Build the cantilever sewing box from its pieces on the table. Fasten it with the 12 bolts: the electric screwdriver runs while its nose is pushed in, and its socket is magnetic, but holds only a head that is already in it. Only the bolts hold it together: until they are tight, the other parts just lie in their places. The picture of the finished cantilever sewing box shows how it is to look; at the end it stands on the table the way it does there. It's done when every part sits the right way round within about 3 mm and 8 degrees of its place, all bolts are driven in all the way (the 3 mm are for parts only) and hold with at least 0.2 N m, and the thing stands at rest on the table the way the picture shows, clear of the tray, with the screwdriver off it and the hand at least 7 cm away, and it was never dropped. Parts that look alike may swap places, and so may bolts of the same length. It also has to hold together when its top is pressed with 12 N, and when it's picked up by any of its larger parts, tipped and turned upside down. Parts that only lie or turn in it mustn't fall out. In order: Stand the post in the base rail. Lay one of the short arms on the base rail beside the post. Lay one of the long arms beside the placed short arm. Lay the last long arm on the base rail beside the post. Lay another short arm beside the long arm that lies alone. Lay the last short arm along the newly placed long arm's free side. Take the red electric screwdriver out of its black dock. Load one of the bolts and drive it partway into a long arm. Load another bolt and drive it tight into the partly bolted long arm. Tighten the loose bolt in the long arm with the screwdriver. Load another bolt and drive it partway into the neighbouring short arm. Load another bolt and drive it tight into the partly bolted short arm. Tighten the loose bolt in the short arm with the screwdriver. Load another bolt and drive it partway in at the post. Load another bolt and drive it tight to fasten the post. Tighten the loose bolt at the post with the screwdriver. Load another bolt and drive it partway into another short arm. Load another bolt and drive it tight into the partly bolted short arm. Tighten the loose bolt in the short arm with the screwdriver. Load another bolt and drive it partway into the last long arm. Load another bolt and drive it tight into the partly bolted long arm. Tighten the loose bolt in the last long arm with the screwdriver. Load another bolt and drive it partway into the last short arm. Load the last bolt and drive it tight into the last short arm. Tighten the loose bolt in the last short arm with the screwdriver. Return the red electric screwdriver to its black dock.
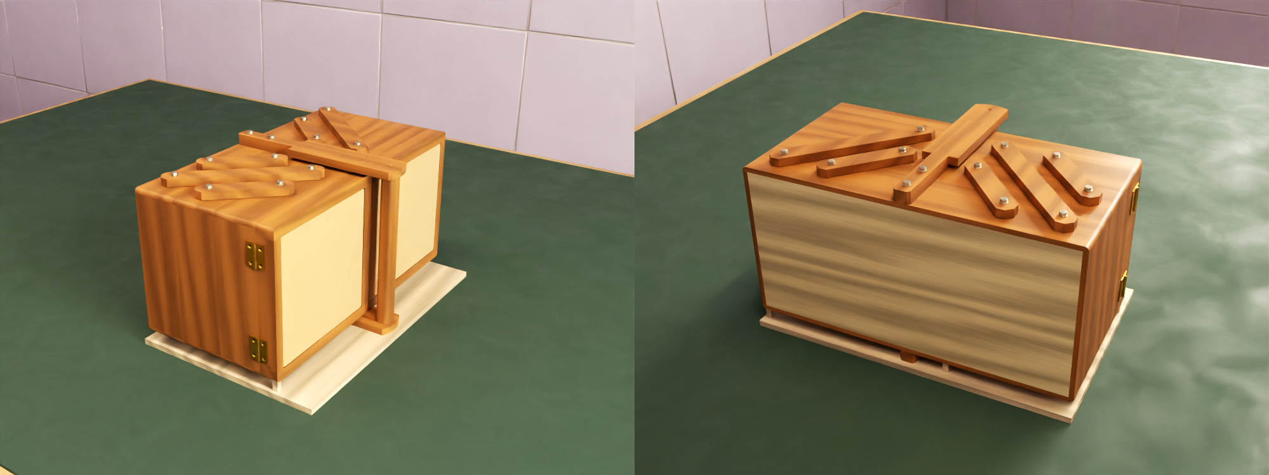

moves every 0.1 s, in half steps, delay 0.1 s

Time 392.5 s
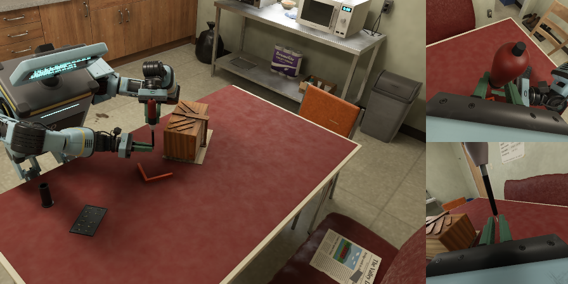C536 R457739559599511507507500400011e362694502 L458706557506571430400502493033e467723648

R457526454496514511500 L504474506
R462532430493522519500e478474485 L522472527507502498500
R471536412492530527500 L542478554516504497500
R473544407491532535500 L555490574518504498500
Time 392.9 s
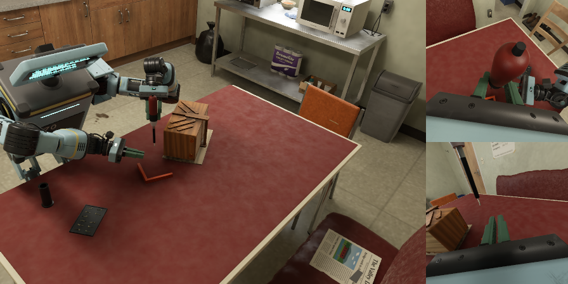C536 R448744549598519496497497400006e358691499 L459702559506573431400502493033e467720648

R471548408491530540500 L559500582518504498500e494476562
R465556412494528545500 L559506586517504500500e490472573
R459560416496526550500e485470501 L556502590516504502500e487472574
R447564425500522558500e481486488 L552506594514504503500e483478573
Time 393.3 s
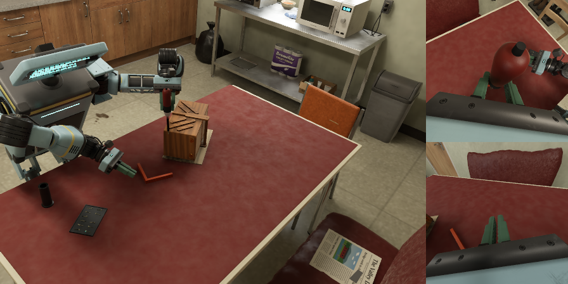C536 R442755529585545473477487404006e354683498 L472702577505581442400504497033e466715660

R436560437505516562500e476498478 L548504595511502504500
R424558452512512564500e472512468 L538504598509502505500
R409562468519506569500e472522466 L528506596506502507500
R406558488527498570500 L523504598502502505500
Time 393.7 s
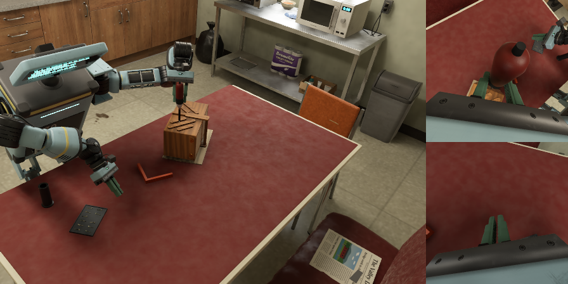C536 R428769515553578466472478406006e349683494 L482703598500586449400500500033e462712675

R407554508536492569500 L520506600500500506500
R421554523538490557500 L516502598498500506500
R442552529536490541500 L511498596496500505500
R467546520523494524500 L504494598494500504500
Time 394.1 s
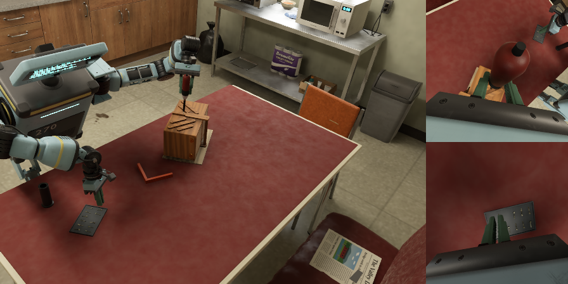C536 R411779514514598485484488402006e345689488 L487704617496586449400496501033e454711690

R488538508 L499490600492498503500
R499522504 L495494603490496503500
L493498602489496500500e416464571
L490498601488496498500
